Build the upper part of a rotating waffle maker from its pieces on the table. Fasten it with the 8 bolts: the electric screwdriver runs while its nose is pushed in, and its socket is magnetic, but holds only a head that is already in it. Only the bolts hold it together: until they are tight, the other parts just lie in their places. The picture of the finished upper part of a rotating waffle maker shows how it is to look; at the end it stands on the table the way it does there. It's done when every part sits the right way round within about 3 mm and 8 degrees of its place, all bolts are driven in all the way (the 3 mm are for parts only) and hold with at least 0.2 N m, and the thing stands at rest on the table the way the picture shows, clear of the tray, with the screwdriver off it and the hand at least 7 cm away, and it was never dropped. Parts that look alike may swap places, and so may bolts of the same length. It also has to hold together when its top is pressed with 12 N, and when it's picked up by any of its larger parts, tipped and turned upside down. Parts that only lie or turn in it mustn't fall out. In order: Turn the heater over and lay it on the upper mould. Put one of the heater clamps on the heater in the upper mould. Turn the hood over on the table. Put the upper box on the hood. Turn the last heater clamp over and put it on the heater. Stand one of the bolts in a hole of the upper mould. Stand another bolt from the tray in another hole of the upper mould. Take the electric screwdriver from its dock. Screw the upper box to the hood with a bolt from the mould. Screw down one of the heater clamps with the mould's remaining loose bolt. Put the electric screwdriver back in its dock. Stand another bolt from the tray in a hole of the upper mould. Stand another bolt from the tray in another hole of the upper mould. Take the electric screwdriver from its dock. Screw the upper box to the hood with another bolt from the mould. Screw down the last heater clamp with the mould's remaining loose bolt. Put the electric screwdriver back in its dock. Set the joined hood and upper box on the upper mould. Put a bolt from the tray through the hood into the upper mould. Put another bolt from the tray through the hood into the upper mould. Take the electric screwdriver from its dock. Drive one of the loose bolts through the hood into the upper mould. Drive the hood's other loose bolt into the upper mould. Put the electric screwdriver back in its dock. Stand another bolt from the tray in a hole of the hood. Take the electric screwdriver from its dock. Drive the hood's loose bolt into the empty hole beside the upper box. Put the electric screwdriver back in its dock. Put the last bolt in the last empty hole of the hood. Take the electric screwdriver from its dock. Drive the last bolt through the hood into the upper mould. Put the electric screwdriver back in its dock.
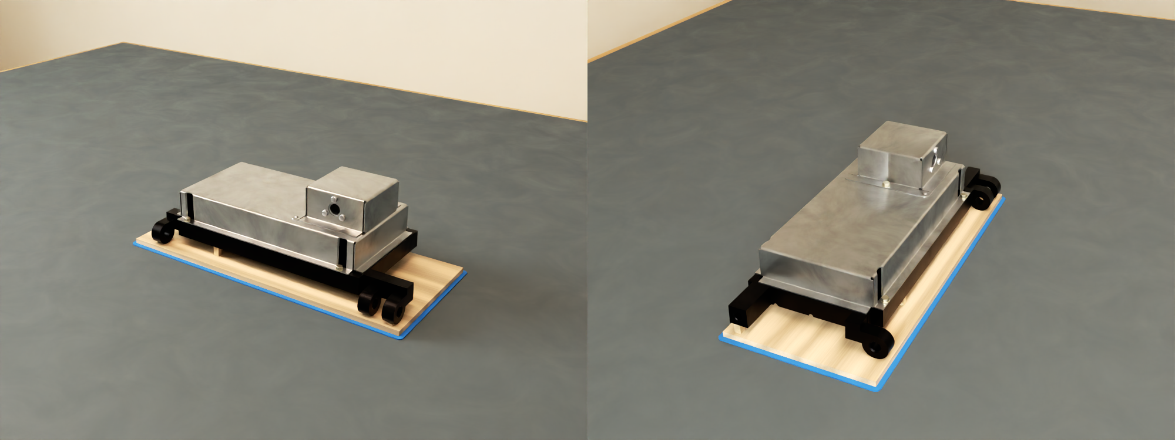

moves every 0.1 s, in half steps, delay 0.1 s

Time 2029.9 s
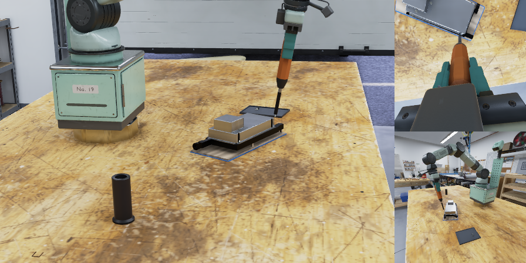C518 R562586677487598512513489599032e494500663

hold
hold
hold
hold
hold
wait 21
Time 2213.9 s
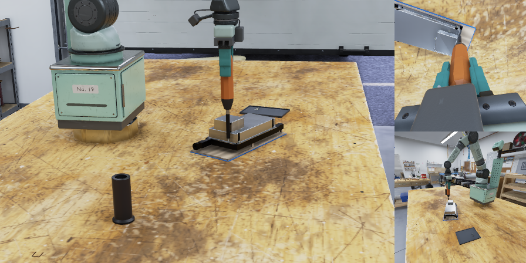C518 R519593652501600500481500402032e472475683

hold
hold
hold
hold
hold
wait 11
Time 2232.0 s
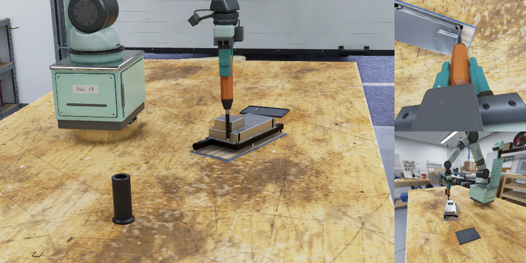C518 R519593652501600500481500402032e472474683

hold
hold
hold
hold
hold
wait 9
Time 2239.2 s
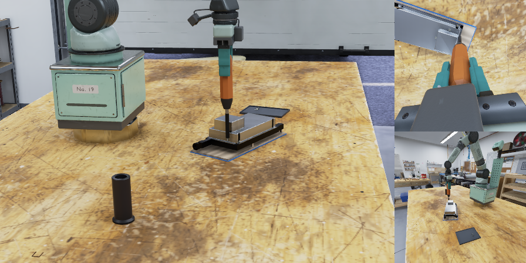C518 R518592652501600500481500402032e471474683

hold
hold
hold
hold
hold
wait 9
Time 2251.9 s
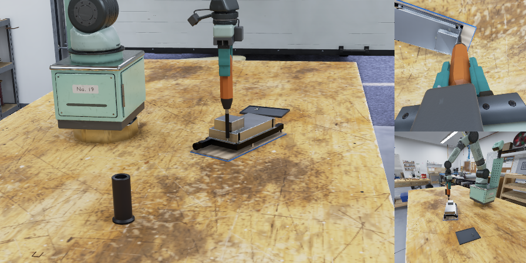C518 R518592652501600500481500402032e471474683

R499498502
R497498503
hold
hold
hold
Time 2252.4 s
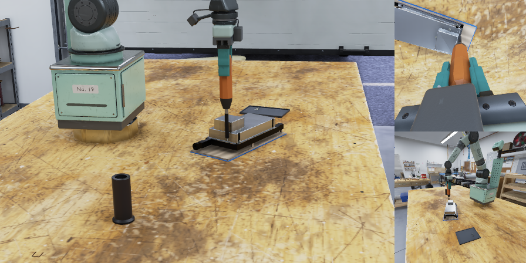C518 R518593653501600500481500402032e471474684

hold
hold
hold
hold
hold
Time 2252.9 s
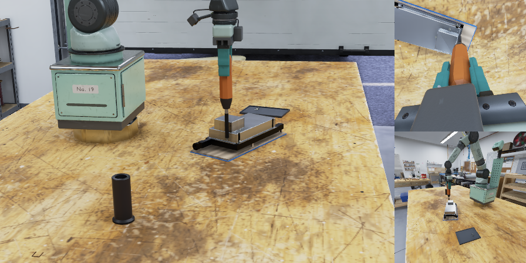C518 R518592653500600500481500402032e471474684

hold
hold
hold
hold
hold
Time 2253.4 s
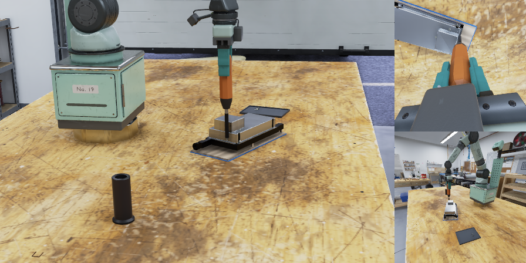C518 R518593653500600500481500402032e471474684

hold
hold
hold
hold
hold
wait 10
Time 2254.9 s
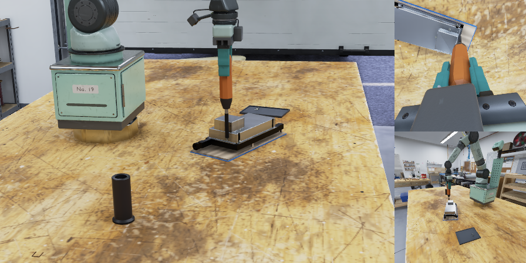C518 R518593653500600500481500402032e471474684

hold
hold
hold
hold
hold
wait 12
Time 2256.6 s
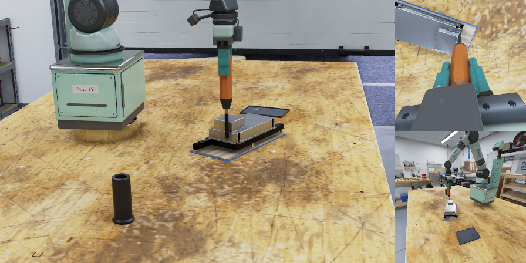C518 R518593653500600500481500402032e471474684

hold
hold
hold
hold
hold
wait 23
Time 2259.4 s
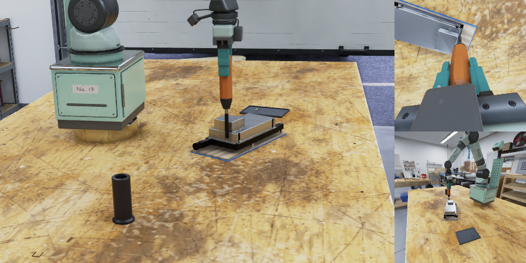C518 R518593653500600500481500402032e471474684

hold
hold
hold
hold
hold
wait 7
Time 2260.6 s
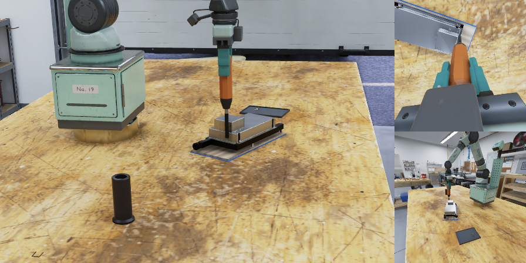C518 R518593653500600500481500402032e471474684

hold
hold
hold
hold
hold
hold
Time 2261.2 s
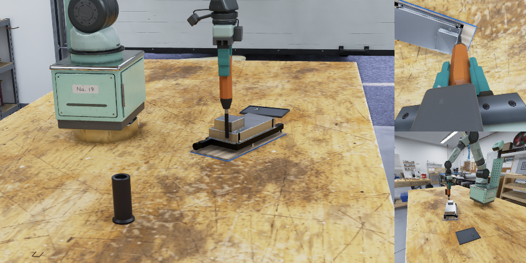C518 R518593653500600500481500402032e471474684

hold
hold
hold
hold
hold
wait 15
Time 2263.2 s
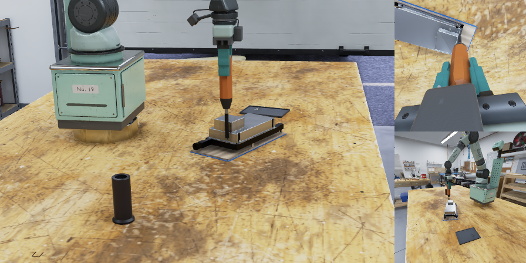C518 R518593653500600500481500402032e471474684

hold
hold
hold
hold
hold
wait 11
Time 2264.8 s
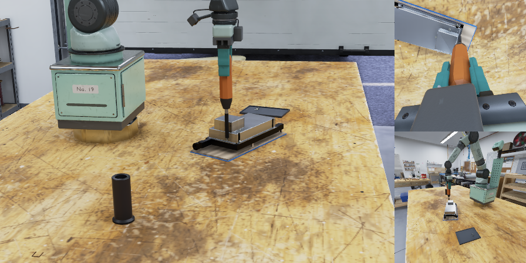C518 R518593653501600500481500402032e471474684

hold
hold
hold
hold
hold
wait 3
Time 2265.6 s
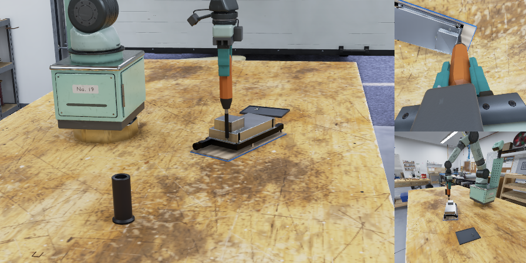C518 R518593653501600500481500402032e471474684

hold
hold
hold
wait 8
R498498499
hold
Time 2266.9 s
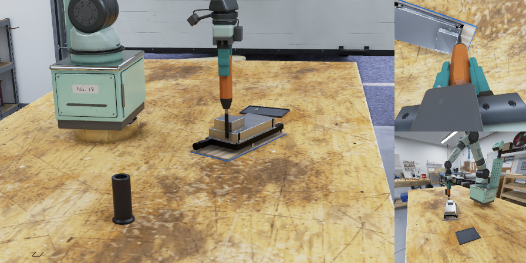C518 R518593653501600500481500402032e471474684

R497496497
R497496495
hold
R498498496
hold
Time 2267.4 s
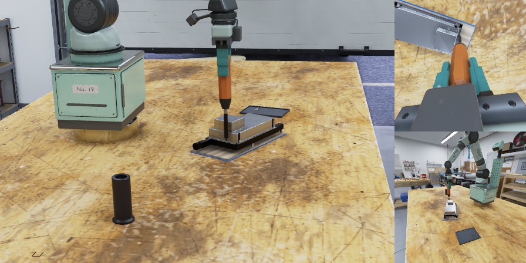C518 R517592652501600500481500402032e471474683

hold
hold
hold
hold
hold
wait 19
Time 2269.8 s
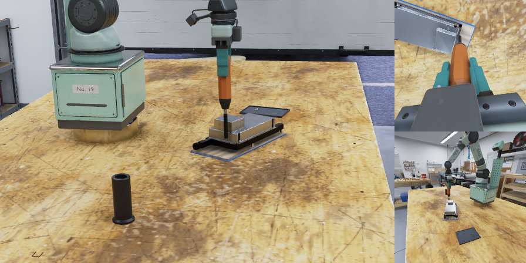C518 R517592652501600500481500402032e471474683

hold
hold
hold
hold
hold
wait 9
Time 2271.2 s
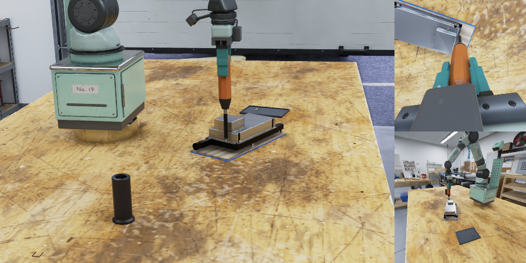C518 R517592652501600500481500402032e471474683

hold
hold
hold
hold
hold
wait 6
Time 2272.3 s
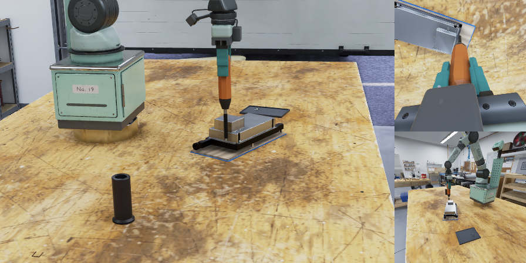C518 R517592652501600500481500402032e471474683

hold
hold
hold
hold
hold
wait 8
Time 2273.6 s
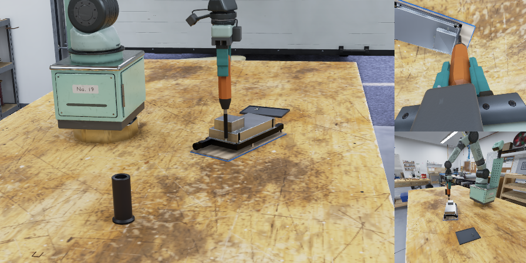C518 R517592652501600500481500402032e471474683

hold
hold
hold
hold
hold
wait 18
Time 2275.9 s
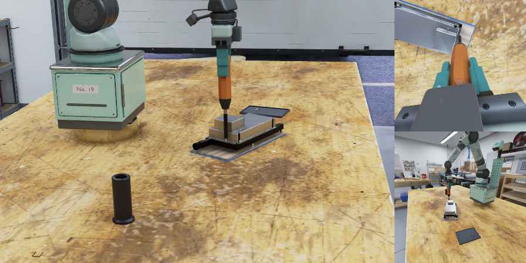C518 R517592652501600500481500402032e471474683

hold
hold
hold
hold
hold
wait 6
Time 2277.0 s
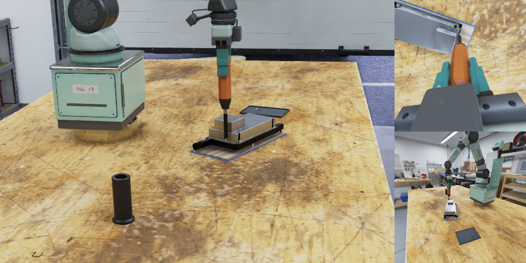C518 R517592652501600500481500402032e471474683

hold
hold
hold
hold
hold
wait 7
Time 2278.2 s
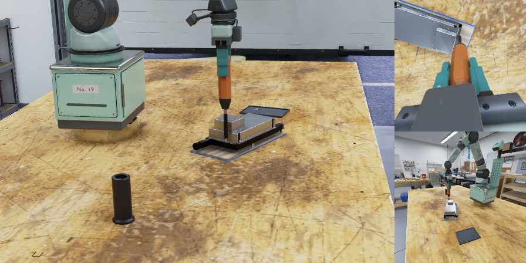C518 R517592652501600500481500402032e471474683

hold
hold
hold
hold
hold
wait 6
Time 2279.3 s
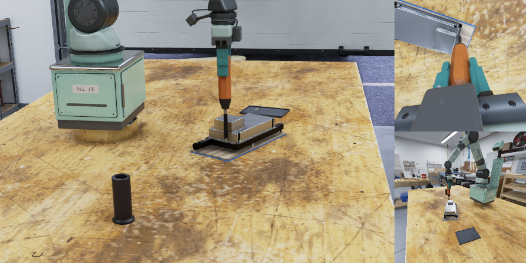C518 R517592652501600500481500402032e471474683

hold
hold
hold
hold
hold
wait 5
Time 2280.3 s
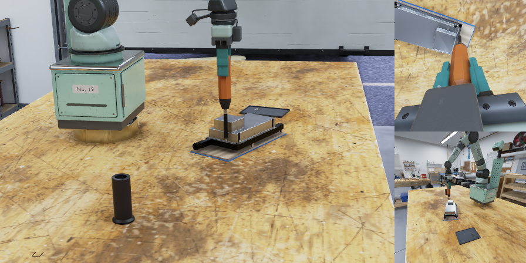C518 R517592652501600500481500402032e471474683

hold
hold
hold
hold
hold
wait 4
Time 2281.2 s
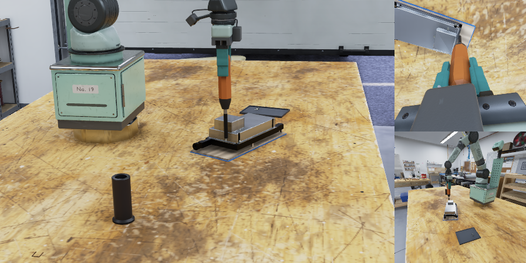C518 R517592652501600500481500402032e471474683

hold
hold
hold
hold
hold
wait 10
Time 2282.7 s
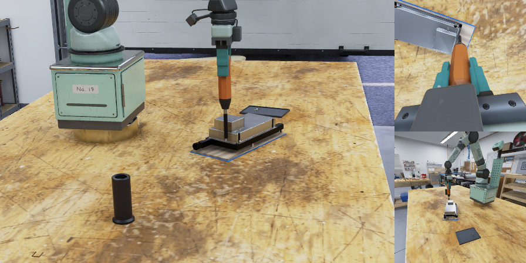C518 R517592652501600500481500402032e471474683

hold
hold
hold
hold
hold
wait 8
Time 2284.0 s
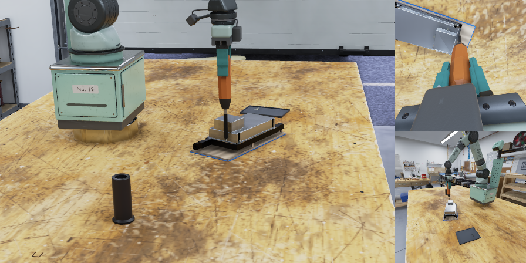C518 R517592652501600500481500402032e471474683

hold
hold
hold
hold
hold
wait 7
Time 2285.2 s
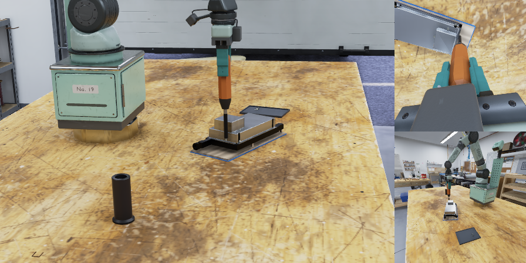C518 R517592652501600500481500402032e471474683

hold
hold
hold
hold
hold
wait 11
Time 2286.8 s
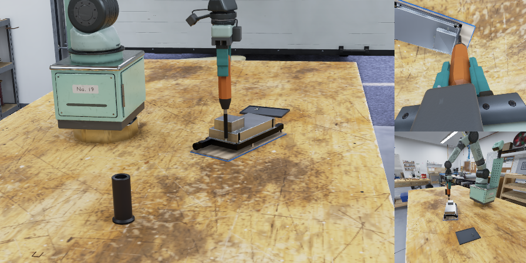C518 R517592652501600500481500402032e471474683

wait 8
R498492499
R497482497
R497468495
R497456495
R496444499500502500500
